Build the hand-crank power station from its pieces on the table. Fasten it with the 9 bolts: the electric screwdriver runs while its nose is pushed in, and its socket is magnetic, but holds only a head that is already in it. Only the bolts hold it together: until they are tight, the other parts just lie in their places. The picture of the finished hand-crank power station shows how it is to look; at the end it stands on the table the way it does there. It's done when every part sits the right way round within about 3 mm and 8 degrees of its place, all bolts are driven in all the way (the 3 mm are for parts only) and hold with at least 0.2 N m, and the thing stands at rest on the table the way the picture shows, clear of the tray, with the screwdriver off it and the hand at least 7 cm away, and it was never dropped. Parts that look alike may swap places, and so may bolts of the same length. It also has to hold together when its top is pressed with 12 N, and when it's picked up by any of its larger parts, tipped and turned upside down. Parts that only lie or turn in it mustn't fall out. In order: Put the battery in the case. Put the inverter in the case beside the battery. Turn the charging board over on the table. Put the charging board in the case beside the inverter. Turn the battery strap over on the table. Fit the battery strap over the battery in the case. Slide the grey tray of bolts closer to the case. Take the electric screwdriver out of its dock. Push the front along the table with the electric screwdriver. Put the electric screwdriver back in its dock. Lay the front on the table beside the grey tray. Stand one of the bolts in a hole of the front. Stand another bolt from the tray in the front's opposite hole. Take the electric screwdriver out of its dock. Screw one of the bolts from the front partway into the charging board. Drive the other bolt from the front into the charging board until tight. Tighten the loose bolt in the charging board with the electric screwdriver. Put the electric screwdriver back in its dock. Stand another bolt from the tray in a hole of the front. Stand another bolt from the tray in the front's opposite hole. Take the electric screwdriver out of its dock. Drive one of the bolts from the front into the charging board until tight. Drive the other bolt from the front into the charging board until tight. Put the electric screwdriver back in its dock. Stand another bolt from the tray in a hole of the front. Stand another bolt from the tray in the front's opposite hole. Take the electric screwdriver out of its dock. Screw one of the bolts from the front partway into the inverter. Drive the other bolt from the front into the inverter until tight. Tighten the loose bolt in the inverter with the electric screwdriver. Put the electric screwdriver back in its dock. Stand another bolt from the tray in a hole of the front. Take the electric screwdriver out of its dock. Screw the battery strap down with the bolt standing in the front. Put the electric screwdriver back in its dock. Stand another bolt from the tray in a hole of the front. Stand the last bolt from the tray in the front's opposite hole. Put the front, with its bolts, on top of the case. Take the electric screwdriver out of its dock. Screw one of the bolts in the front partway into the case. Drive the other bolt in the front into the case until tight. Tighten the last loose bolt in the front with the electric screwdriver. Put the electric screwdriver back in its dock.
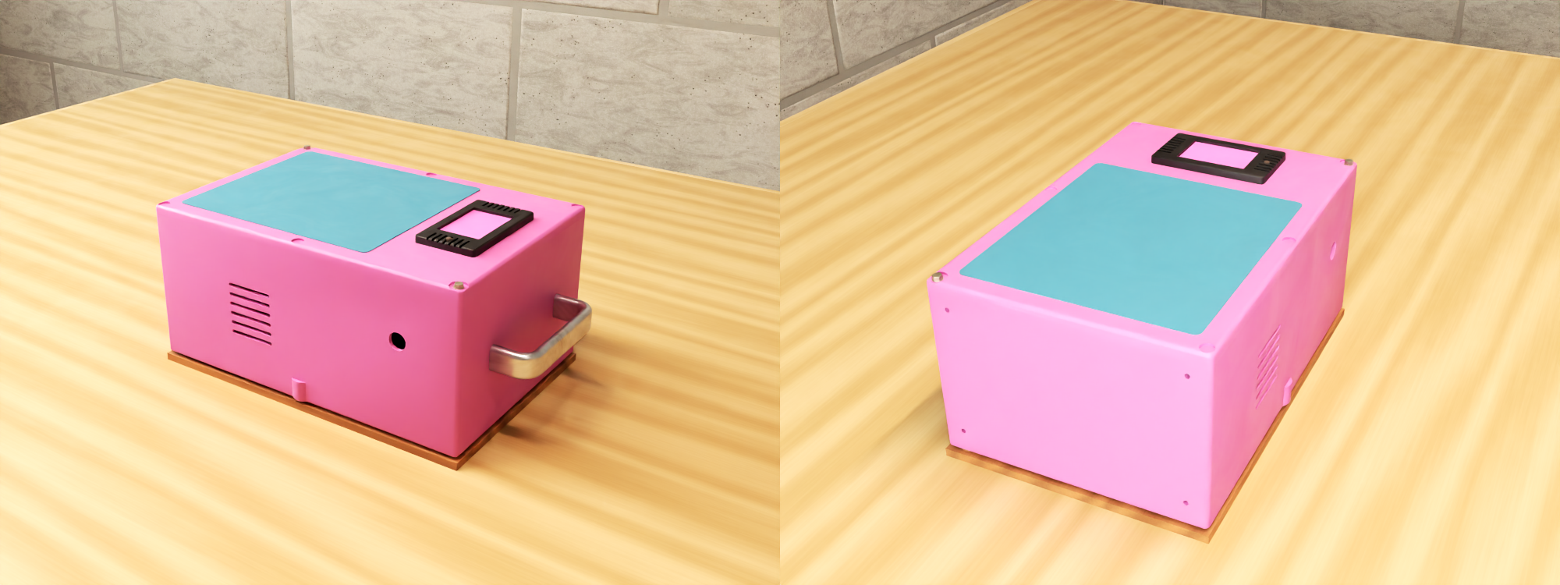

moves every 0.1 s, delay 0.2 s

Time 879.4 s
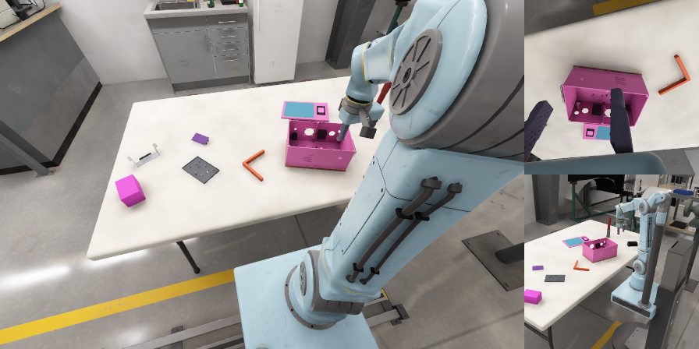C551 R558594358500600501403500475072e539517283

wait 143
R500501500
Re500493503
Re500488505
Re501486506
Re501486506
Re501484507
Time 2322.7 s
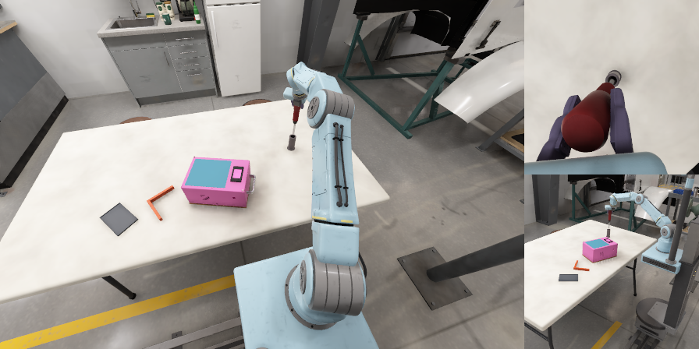C551 R548632462523589539587499450034e544574362

R500499500
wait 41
R500498499500501501500
R501496493499506503500
R502492487499513504500
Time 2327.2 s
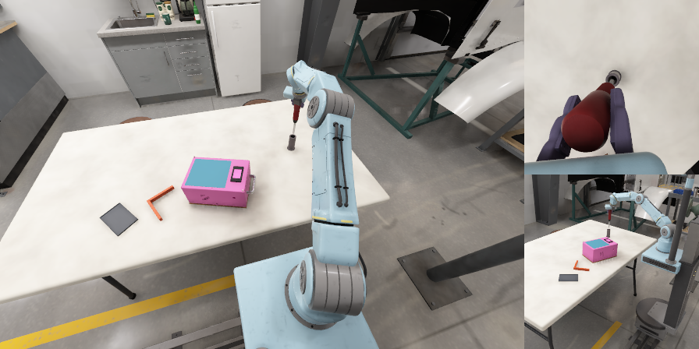C551 R548632461523589538586499450034e544574362

R502489480498520506500
R501488475497525507500
R502486472496529507500
R501485471496530506500e499484491
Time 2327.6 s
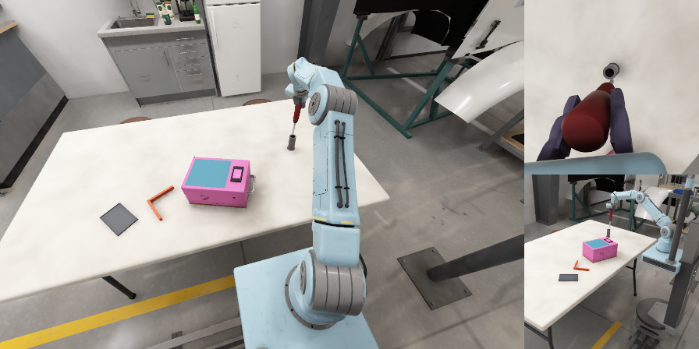C551 R549629454525592529569504428034e544568359

R502485471497530505500
R504485471497530504500
R504486470497531503500
R503486471497531501500
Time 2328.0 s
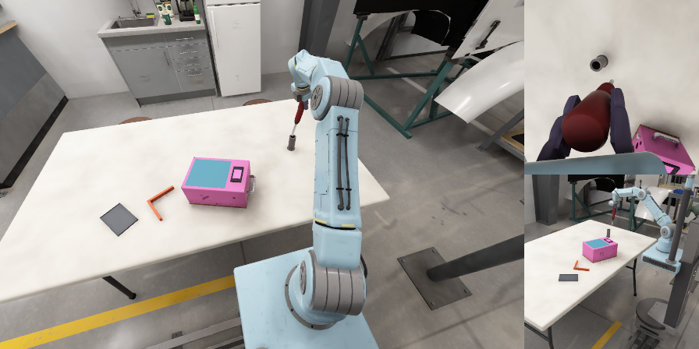C551 R550623441527595513531504405034e543561355

R502485471497531500500
R501485471497530499500
R502485472497529497500
R501485474498528496500
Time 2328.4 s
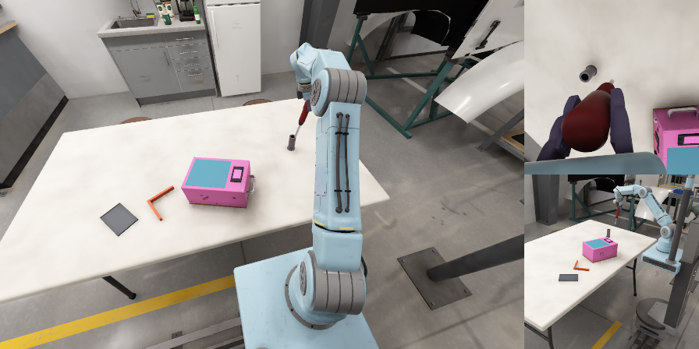C551 R551617429528596496486501401034e540555350

R501488479498523496500
R501491485499516497500
R500496492499509499500
hold
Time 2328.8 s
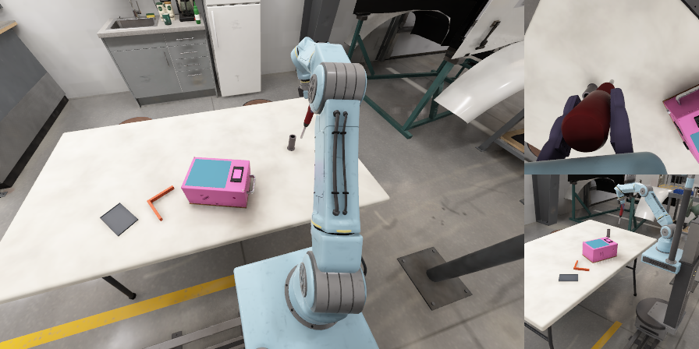C551 R552612420530594484453500412034e538552347

R500499500500500500500
R500499500
hold
B500503500
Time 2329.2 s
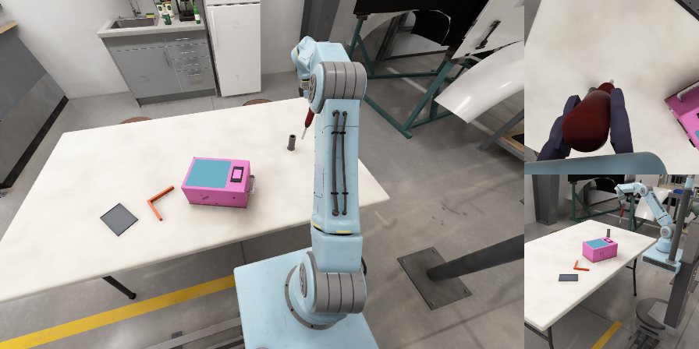C551 R552612419529594483451499413034e538551347

B499510500
B499520500
B500531500
B500541500
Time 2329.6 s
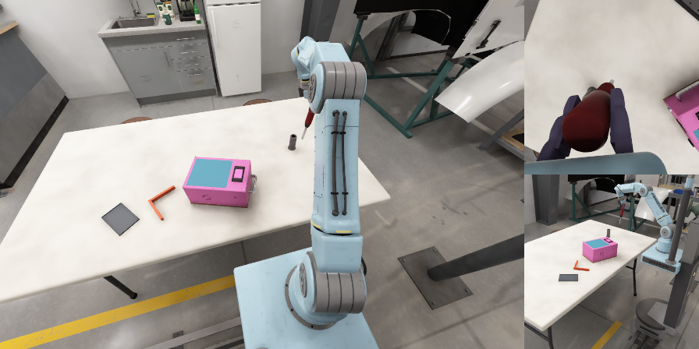C551 R552612419529594483451499413034e539552348

B500549500
B499556500
B499561500
B500564500
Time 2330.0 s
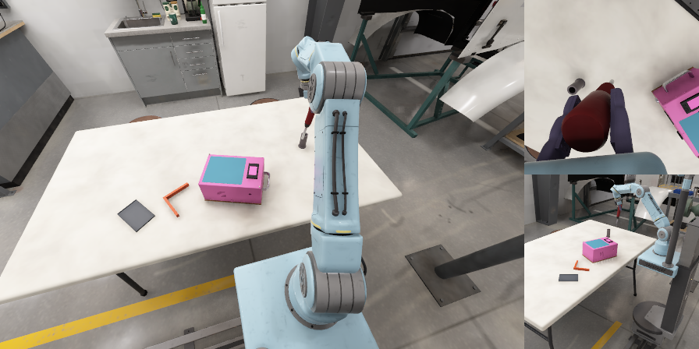C551 R552612419529594483451499413034e538552347

B499564500
B499563500
B500562500
B499558499
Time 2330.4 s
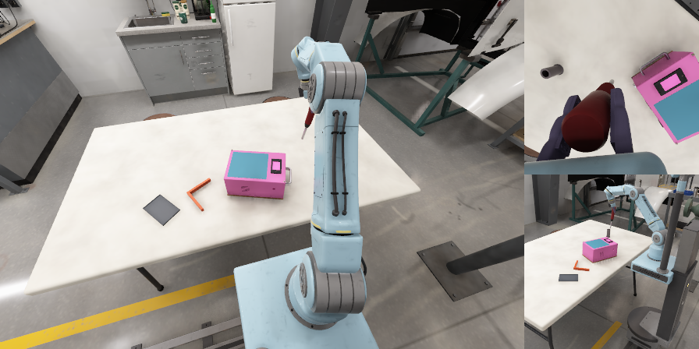C551 R552612419529594483451499413034e538551347

B499552499
B500544500
B500536500
B499526500
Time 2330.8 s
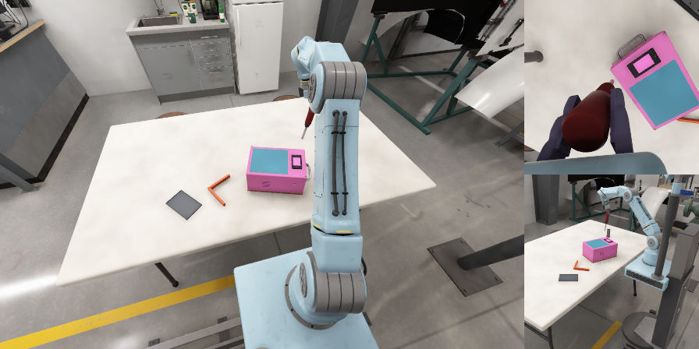C551 R552612419529594483451499413034e540551347

B499515500
hold
hold
hold
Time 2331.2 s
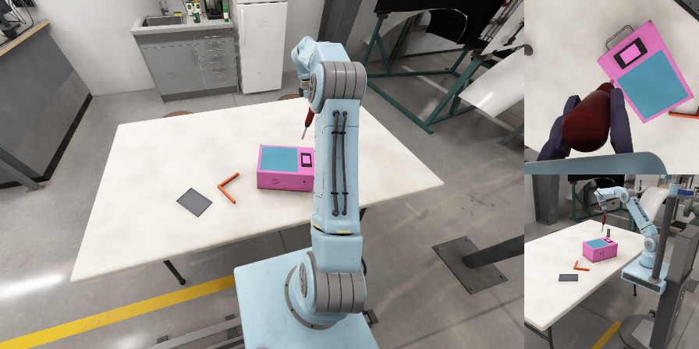C551 R552612419529594483451500413034e538551347

hold
hold
hold
hold
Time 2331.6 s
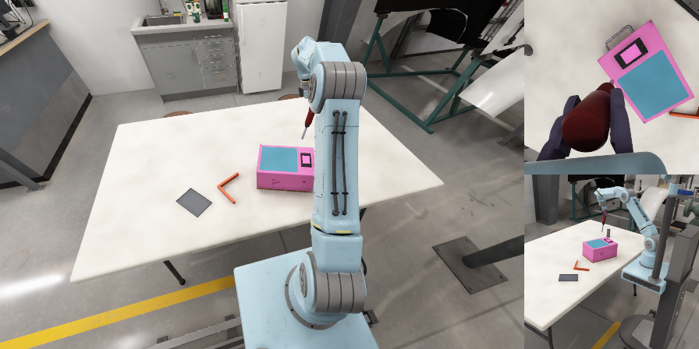C551 R552612419529594483451499413034e538551347

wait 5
R500499499
R501501490500500499500
R503504478
R505504465499500498500
R506505456498500497500
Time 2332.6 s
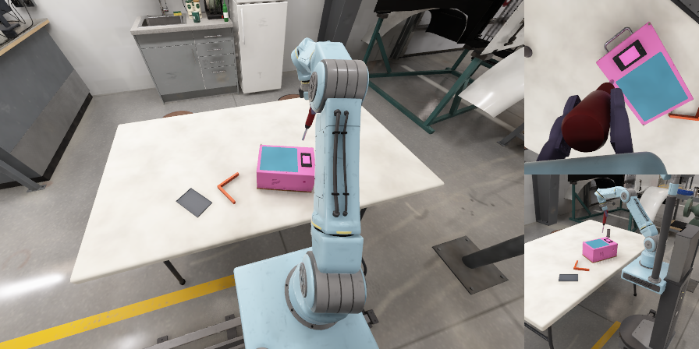C551 R553613413530594483451500413034e538548344

R506507450498500497500
R506507449498501497500
R505507451498501497500
R504508457498500497500
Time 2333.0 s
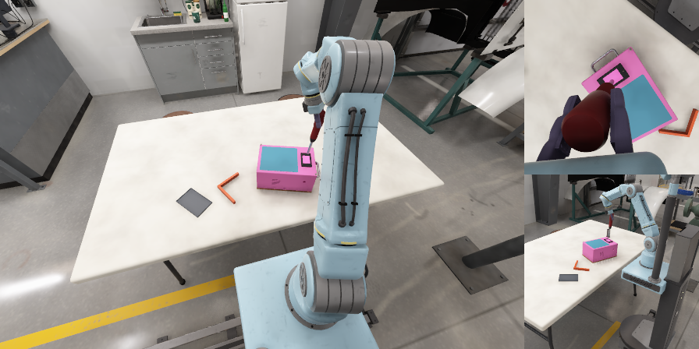C551 R555616394534592480451499413034e538536330

R503510469
R503512481499500498500
R501508492
R500503498
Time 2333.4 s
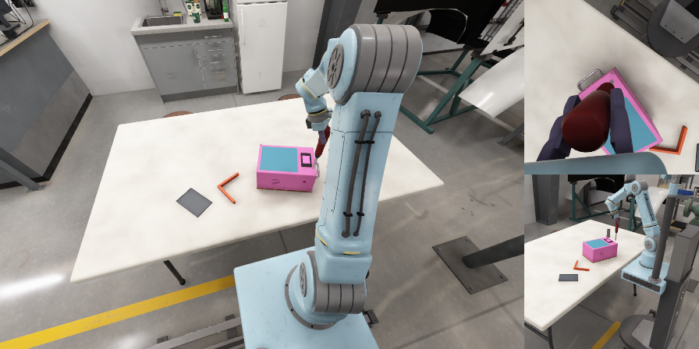C551 R557621380537590478451499413034e538531323

hold
hold
hold
hold
hold
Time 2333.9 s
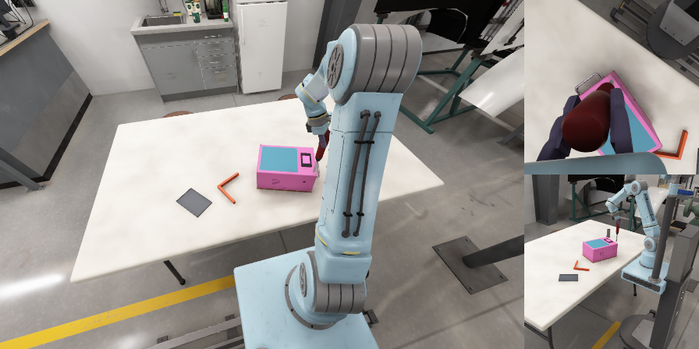C551 R557622379538590478451499413034e538531323

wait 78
R499500500
R497503500
R497506499
R498507499
R499506500
R500504500
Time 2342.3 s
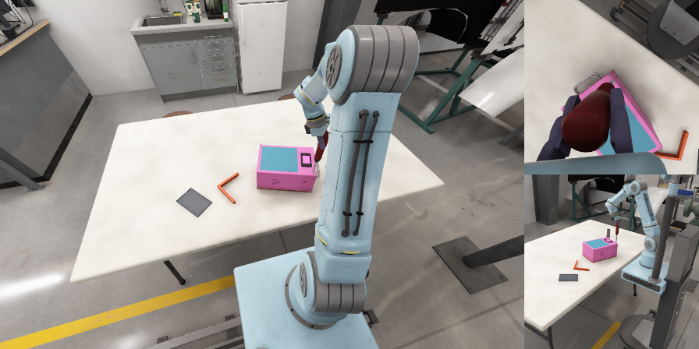C551 R556625379538590478451499413034e538532324

R501502500
hold
R500500500
hold
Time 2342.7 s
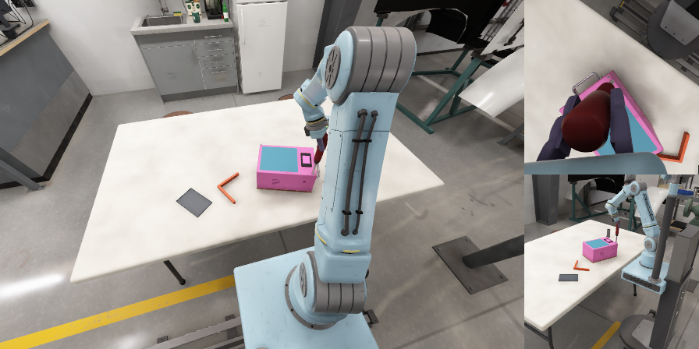C551 R556626379538590478451499413034e538532325

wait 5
R500500501
R500501501
R499502501
hold
R499501500
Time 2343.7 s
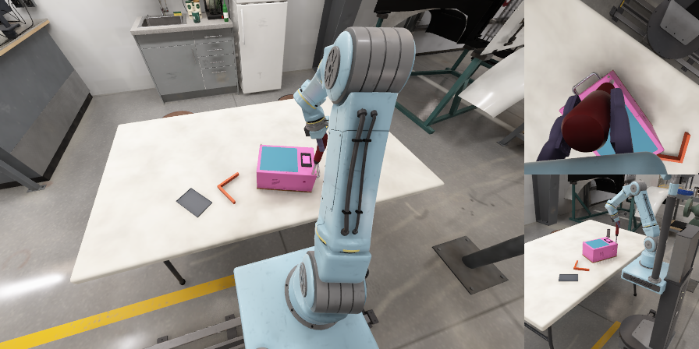C551 R556627379538590478451499413034e538533325

R500501500
hold
hold
hold
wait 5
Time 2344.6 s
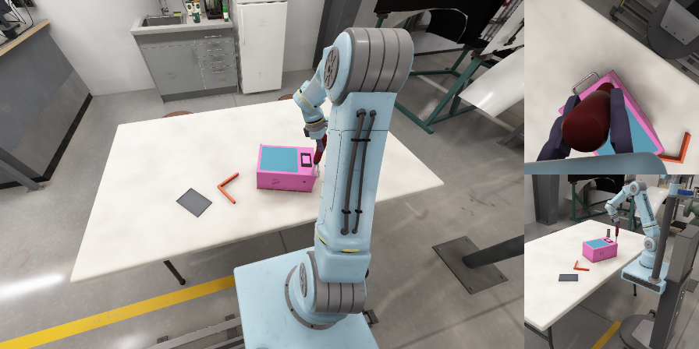C551 R556627379538590478451499413034e538533326

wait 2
R500499500
R500496500
R500493500
R500491500
R501492500
R504494500
